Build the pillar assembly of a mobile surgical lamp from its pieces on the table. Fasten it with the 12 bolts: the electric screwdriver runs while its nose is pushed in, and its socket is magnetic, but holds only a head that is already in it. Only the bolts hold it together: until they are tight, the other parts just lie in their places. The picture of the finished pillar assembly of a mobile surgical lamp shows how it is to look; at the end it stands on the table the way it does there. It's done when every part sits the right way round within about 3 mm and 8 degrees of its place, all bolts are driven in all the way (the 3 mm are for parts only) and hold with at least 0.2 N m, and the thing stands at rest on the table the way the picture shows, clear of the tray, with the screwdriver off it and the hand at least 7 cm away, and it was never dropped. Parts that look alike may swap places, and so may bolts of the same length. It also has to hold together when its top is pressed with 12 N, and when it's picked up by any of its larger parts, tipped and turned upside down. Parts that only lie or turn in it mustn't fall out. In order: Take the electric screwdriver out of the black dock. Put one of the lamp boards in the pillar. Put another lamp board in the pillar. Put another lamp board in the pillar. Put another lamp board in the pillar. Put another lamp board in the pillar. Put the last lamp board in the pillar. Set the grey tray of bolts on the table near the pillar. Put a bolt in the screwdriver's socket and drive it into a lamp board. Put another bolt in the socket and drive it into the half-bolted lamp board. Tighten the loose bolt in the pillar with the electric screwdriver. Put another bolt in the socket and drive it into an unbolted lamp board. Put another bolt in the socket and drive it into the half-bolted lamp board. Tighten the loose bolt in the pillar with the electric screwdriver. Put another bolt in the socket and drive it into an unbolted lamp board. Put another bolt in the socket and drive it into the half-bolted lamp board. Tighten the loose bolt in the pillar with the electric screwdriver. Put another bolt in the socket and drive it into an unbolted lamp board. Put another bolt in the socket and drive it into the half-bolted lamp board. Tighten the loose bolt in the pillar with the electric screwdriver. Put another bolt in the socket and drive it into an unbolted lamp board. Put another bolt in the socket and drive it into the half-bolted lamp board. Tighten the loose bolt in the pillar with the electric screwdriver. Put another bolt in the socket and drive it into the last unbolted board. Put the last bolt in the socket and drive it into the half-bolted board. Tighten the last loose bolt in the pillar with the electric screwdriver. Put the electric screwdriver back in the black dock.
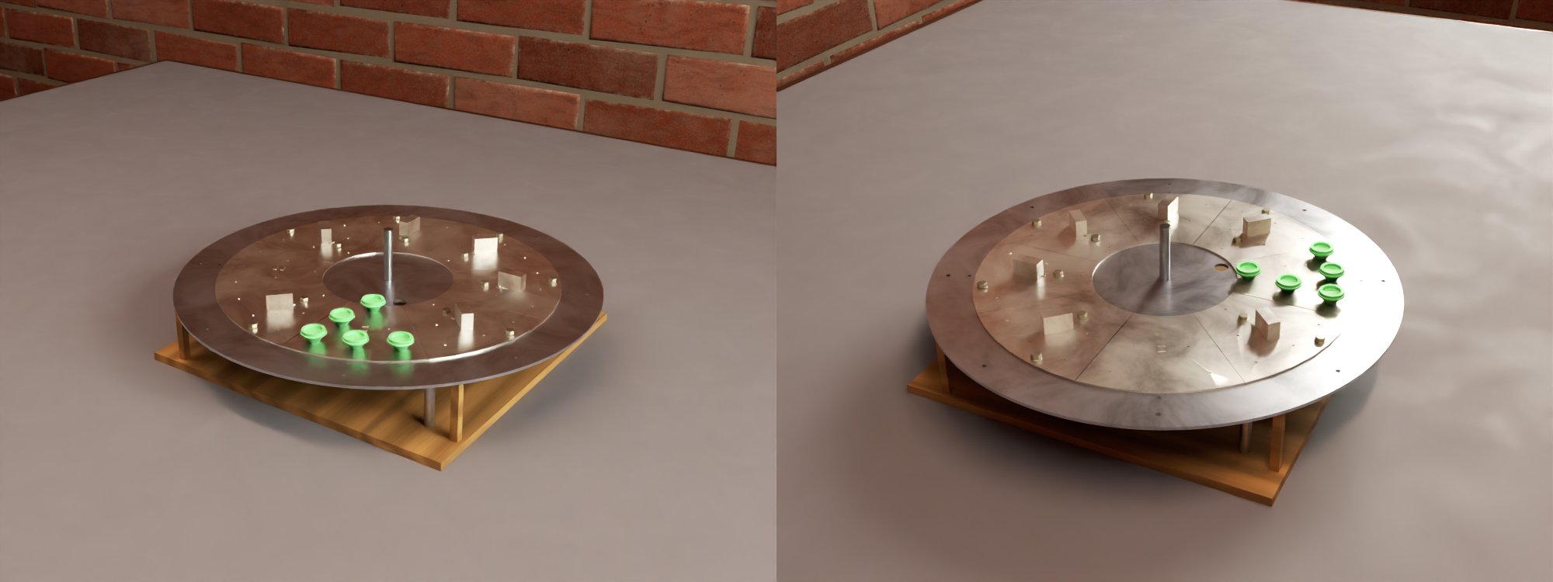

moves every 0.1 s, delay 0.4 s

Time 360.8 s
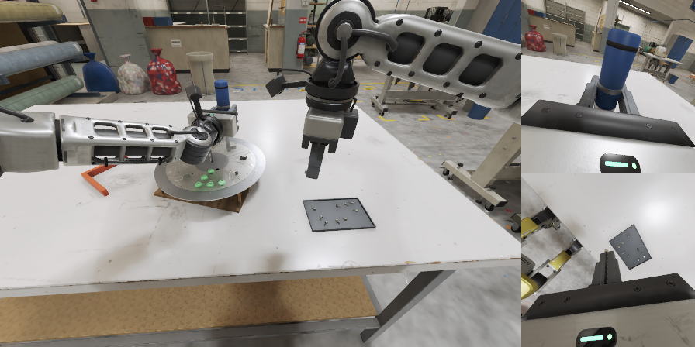C538 R524561323499600500532500595002e590523298 L477555394519500598598500481034e416529295 E496538

hold
hold
hold
hold
